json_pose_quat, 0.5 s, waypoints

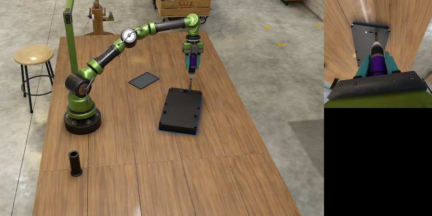R 539 134 956, 0 -27 -96, 100 0 0, 39. Camera 143 -1389 1902, 13 78 -61, 99 -14 3
{"arm": {"position": [0.539, 0.134, 0.956], "rotation": [0.096, 0.699, 0.702, -0.096], "gripper": 0.039}}

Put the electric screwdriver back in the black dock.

{"arm": {"position": [0.538, 0.133, 0.960], "rotation": [0.099, 0.699, 0.702, -0.096], "gripper": 0.000}}
